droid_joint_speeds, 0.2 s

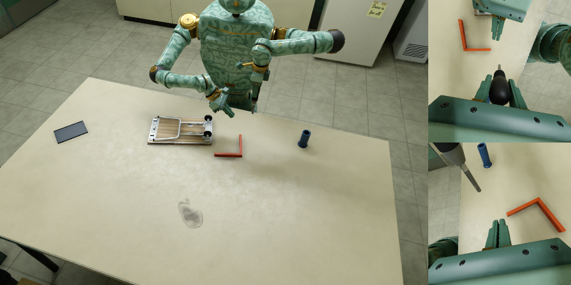R joints 76 20 -68 105 -126 78 -35, 469 83 881, 0 67 -74, 100 -1 0, 2. L joints 141 44 -108 118 149 -102 11, 436 178 1018, 0 -2 -100, -100 -1 0, 34. Torso joints 218. Base. Camera 1461 286 1854, -62 -18 -76, -28 96 1

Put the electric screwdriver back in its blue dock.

[0.00, 0.00, 0.00, 0.00, 0.00, 0.00, 0.00, 0.95, 0.10, 0.34, -0.13, 0.04, 0.02, -0.15, 0.10, 0.78, 0.000, 0.000, 0.000, 0.00]
